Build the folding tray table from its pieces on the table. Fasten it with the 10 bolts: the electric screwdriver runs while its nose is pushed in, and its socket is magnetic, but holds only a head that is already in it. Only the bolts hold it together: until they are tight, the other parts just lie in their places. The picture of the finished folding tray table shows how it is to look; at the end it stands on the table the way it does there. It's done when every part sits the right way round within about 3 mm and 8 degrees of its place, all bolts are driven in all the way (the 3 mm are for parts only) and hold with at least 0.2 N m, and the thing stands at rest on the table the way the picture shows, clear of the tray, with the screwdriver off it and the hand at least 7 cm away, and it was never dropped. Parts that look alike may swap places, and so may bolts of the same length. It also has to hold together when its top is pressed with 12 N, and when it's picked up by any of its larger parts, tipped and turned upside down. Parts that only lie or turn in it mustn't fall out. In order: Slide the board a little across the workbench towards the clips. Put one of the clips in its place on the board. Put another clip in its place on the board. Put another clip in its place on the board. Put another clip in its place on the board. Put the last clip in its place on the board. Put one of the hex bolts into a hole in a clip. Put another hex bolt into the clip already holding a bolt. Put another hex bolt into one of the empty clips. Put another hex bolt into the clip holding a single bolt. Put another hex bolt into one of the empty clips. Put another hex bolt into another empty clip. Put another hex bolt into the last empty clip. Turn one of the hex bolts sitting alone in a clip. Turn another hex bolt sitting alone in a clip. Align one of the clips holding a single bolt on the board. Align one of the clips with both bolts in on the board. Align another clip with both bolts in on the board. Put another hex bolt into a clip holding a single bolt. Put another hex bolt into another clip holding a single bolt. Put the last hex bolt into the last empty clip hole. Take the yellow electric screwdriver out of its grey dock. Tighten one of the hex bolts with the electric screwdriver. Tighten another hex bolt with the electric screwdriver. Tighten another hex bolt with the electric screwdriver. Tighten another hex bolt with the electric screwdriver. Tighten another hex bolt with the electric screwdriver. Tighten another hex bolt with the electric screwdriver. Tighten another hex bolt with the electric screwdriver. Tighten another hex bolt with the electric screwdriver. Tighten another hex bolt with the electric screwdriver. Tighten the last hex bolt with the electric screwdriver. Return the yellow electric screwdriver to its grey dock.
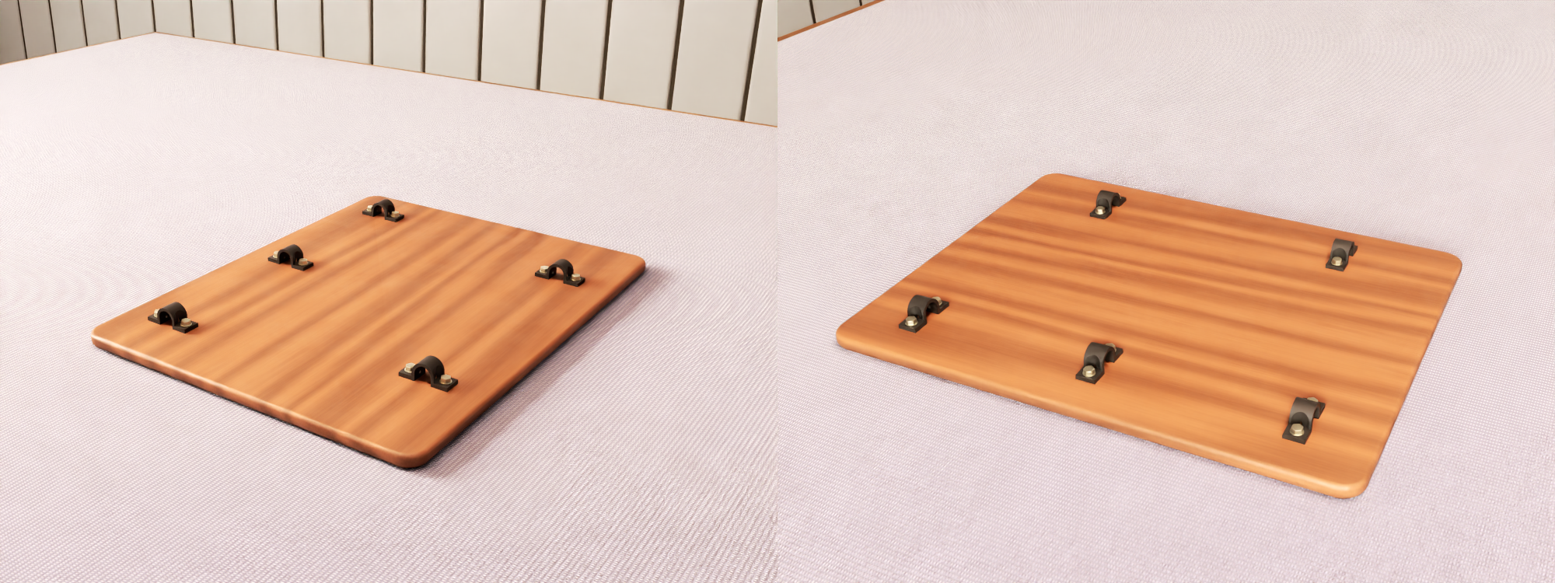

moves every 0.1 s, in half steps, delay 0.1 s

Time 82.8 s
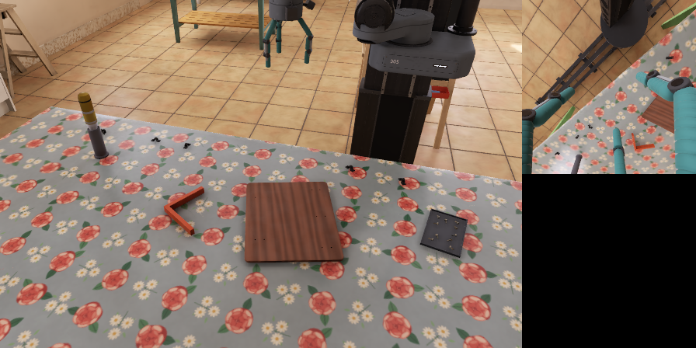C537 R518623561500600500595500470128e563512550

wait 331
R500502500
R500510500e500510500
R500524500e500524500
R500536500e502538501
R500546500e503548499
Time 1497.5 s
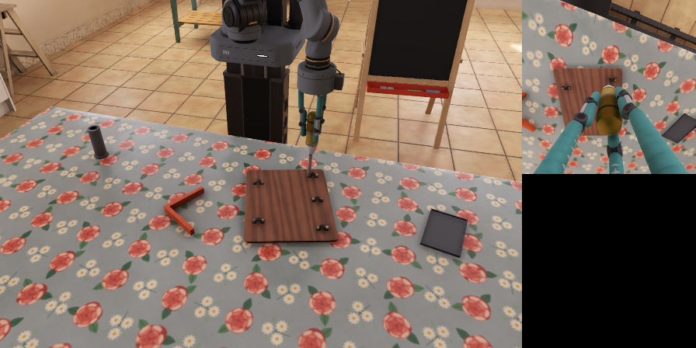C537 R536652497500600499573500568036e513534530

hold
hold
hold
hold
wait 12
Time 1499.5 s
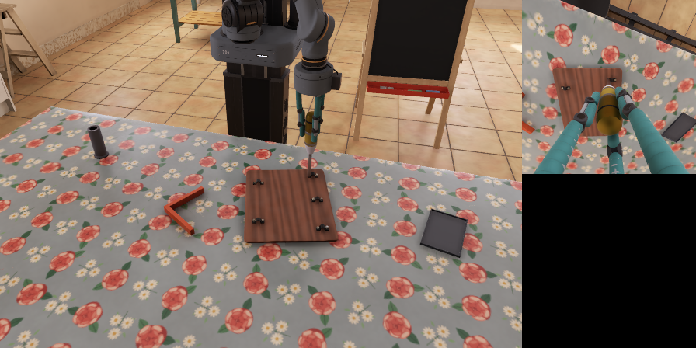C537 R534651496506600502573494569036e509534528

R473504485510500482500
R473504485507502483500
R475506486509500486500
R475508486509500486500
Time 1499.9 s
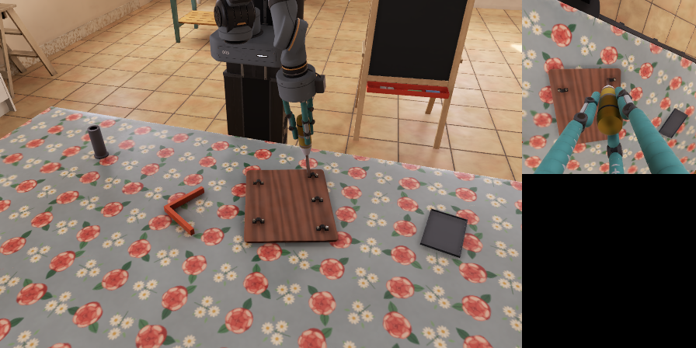C537 R528652492522597511570477568036e498536523

R475510486509500486500
R476508488509500486500
R478510489509500486500
R478512489508502488500
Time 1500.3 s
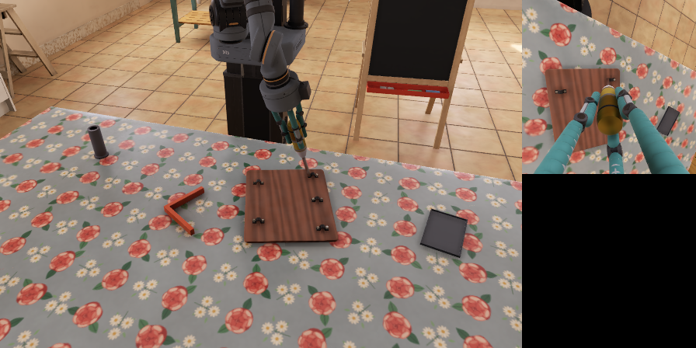C537 R523653490534592518566463565036e489541517

R479512487508502488500
R482508490506500489500
R486504491504500493500
R491498495
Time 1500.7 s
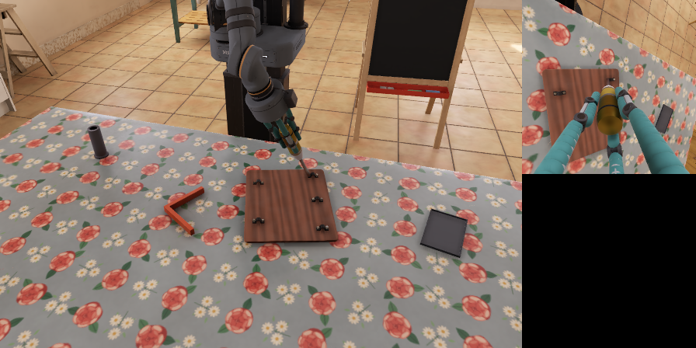C537 R520655488541588522563454563036e483547512

R496492499500500500500
R501482503497500501500
R509474505496500505500
R522468509493500515500
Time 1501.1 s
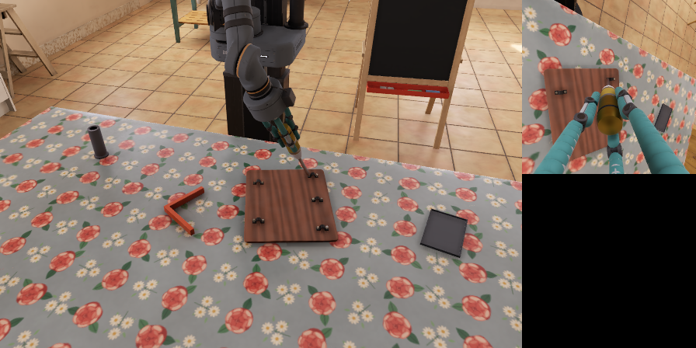C537 R521651488538590520565458564036e483544514

R543468516488500524500
R565472520483500534500
R574480523481498540500
R502500501500500500500
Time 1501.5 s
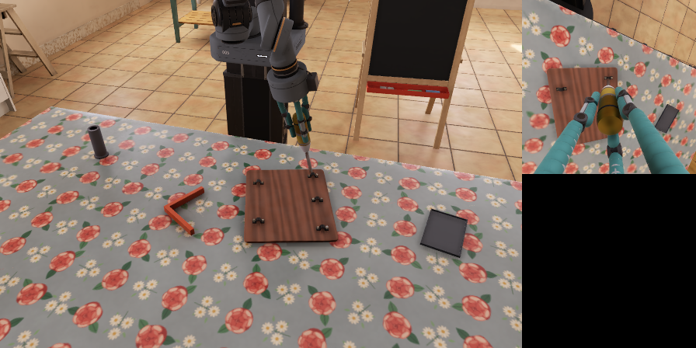C537 R534646493516598509571482568036e500535525

hold
hold
hold
hold
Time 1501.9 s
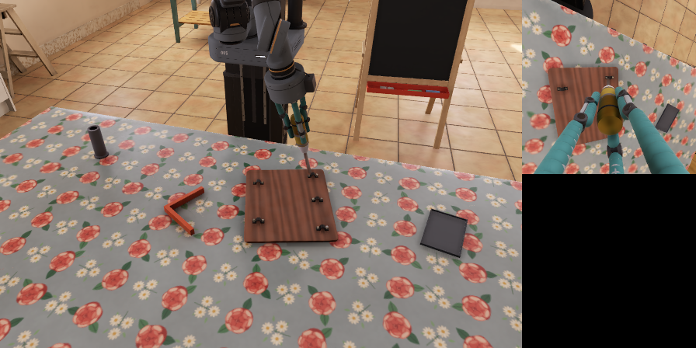C537 R527647490526596513570472566036e494537522

R506496502
hold
hold
hold
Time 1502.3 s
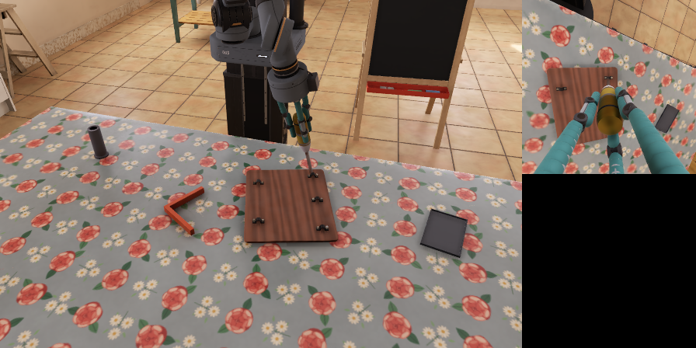C537 R528647490525596513570472566036e494537522

hold
hold
R504496501499500502500
R517492505495500509500
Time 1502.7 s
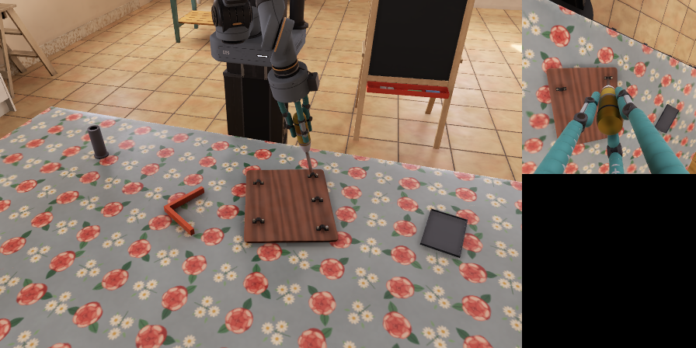C537 R529647490524596512571474566036e495536522

R535488509490500518500
R554486515487500529500
R558484516486498531500
R546488513486498523500
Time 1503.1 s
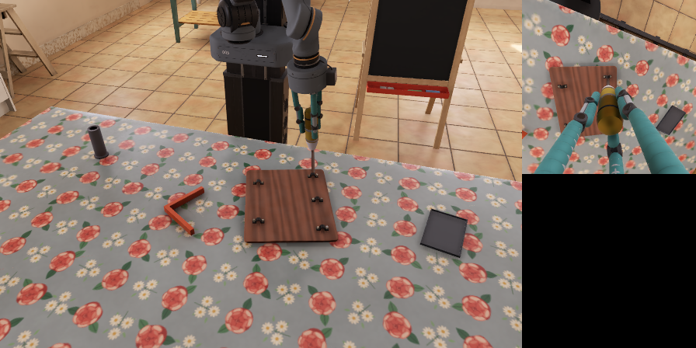C537 R538645493507600504573492568036e509533529

R525492508491500514500
R482502496504500493500
R475504492508500488500
hold
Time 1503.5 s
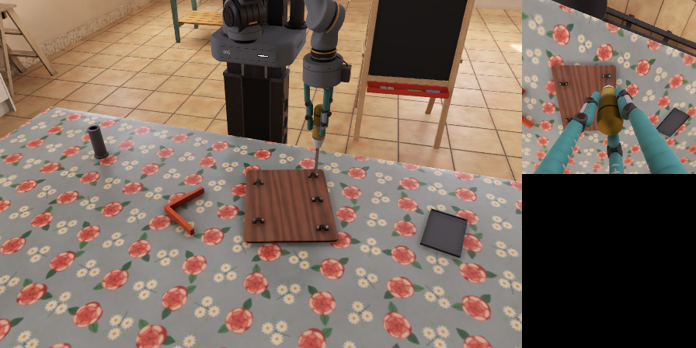C537 R538645493506600504573493568036e509533529

hold
hold
R501494503
hold
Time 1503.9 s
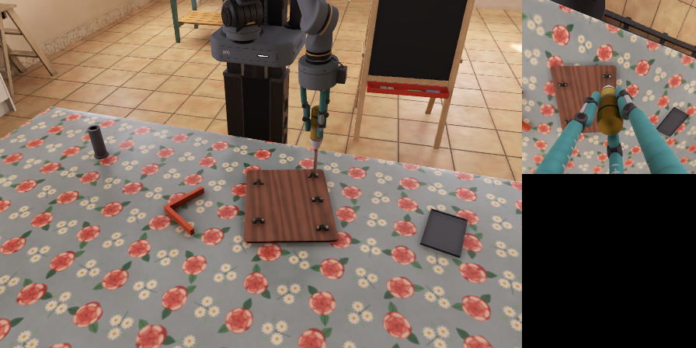C537 R538645493506600504573493568036e509533529

hold
hold
hold
R504498501499500502500
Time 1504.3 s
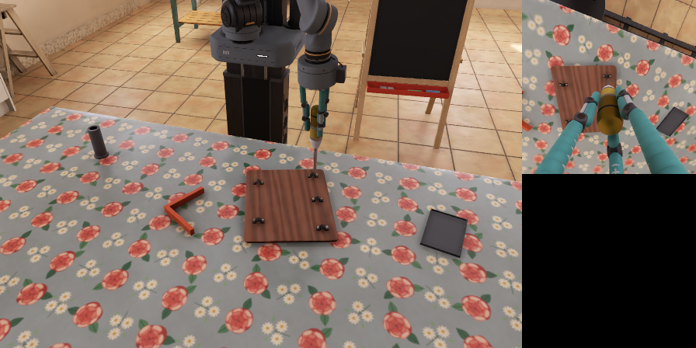C537 R538644493506600504573493568036e509533529

R511494504496500505500
R519492506493500508500
R521492507493500508500
R513494504496500505500
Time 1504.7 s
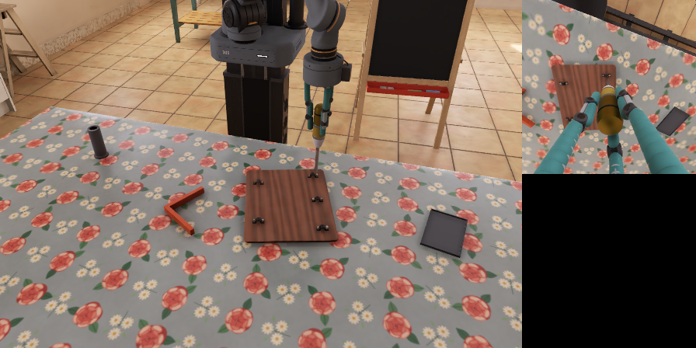C537 R542643494501600500573500568036e514533531

hold
hold
hold
hold
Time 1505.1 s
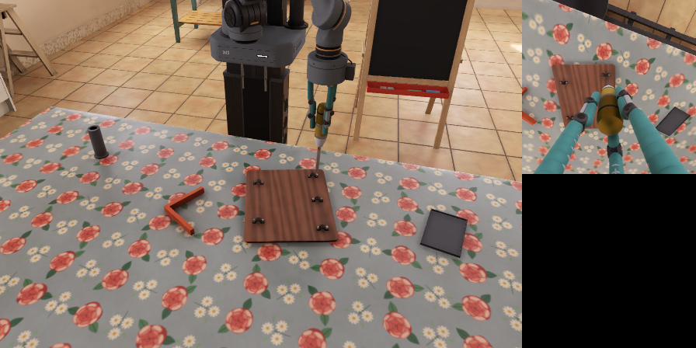C537 R542643494501600500573500568036e514533532

hold
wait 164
R501502503499500502500
R509514511498500506500
R518528522495500509500
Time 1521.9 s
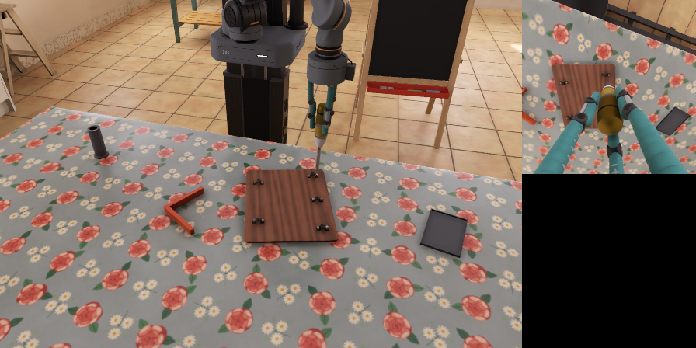C537 R542645495499600499573501568036e516533532

R520528523494500511500e547506511
R512514514
R505502506
hold
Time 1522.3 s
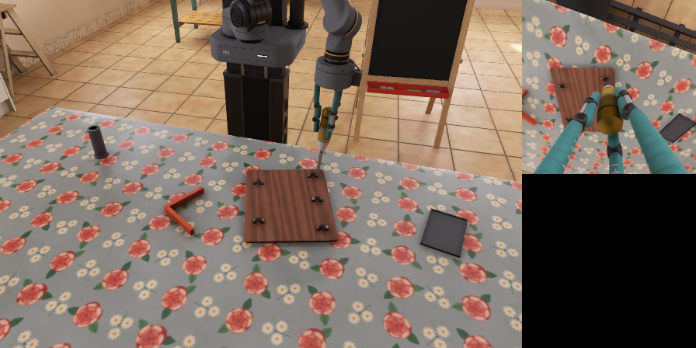C537 R546649498494600496573507568036e522534533

hold
hold
hold
hold
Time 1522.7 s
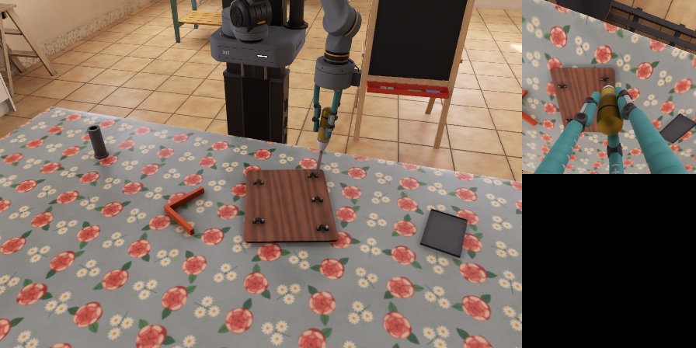C537 R545649498494600497573506568036e522534533

hold
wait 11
R500498500
R500500500
hold
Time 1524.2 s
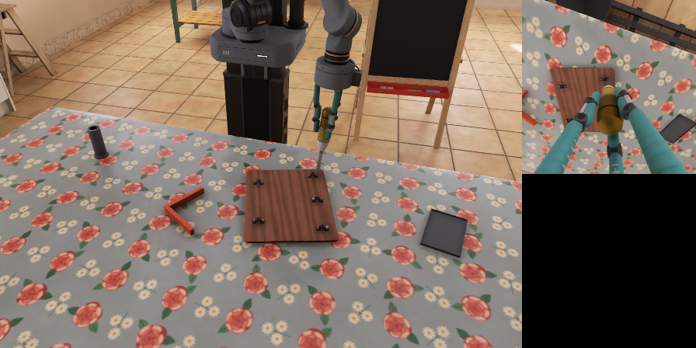C537 R545649498494600497573506568036e522534533

hold
hold
R500500500
hold
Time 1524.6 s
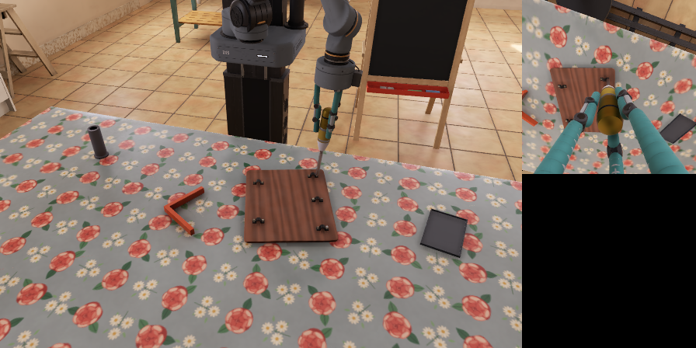C537 R545649498494600497573506568036e522534533

hold
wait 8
R498502499
R498504499
hold
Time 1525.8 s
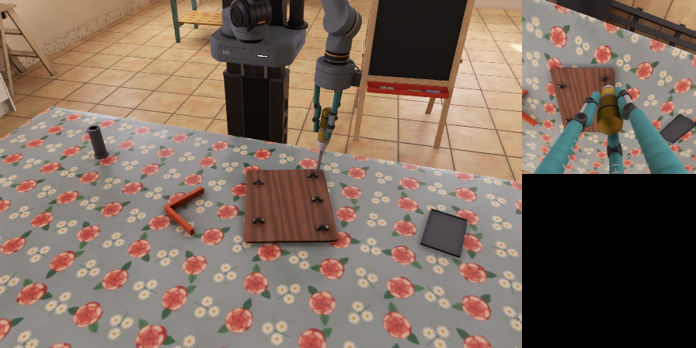C537 R545649498495600497573506568036e522534533

R500506500
hold
hold
R500504500
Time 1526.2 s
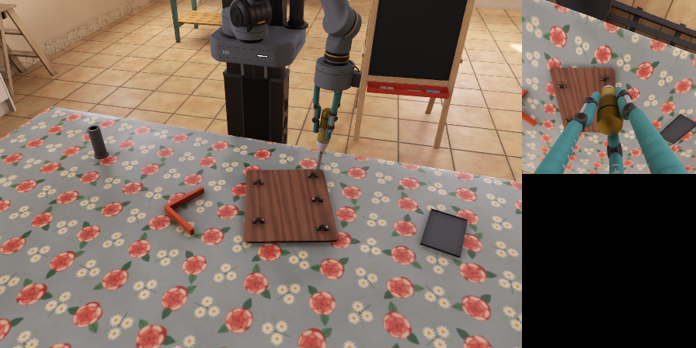C537 R545650498494600497573506568036e523535533

R500504500
R498504499
R496504499501500498500
R493504496502500494500
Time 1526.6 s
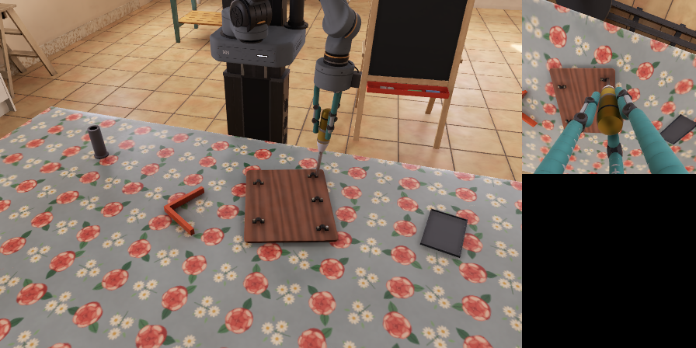C537 R545650498495600497573506568036e522535532

R491504495502500494500
R490504497502500494500
R492506498502500494500
R492506498501500496500
